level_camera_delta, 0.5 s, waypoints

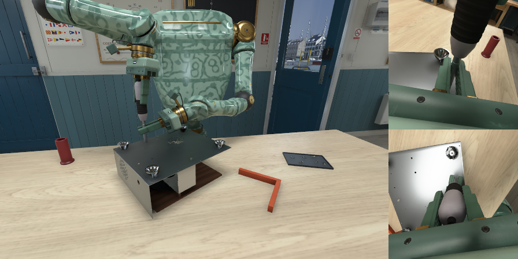R -171 110 567, -13 98 -13, -71 0 70, 31. L -176 212 566, -89 25 -37, -39 0 92, 10. Base. Camera 364, 0 35 94, 100 1 0

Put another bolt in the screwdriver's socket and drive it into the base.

R500501500499500500490 L500500500500500500490
